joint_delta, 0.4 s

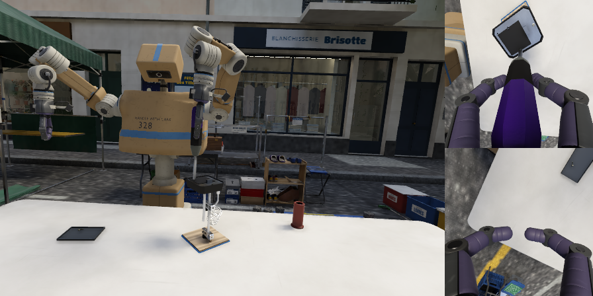R joints 146 43 -131 113 -76 34 121, 351 -341 292, 0 0 -100, 87 50 0, 14, tips 0 -16 130, 0 15 131. L joints 137 14 -131 70 -76 53 -32, 458 232 351, 0 -10 -99, 99 16 -2, 27, tips 0 23 145, 0 -21 146. Torso joints 484. Base. Camera 1155 336 409, -99 -3 -14, -4 100 4

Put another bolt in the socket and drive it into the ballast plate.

R499501500501501499501501i500500500 L509503488515519506514484t500475490i500537481 B500500500
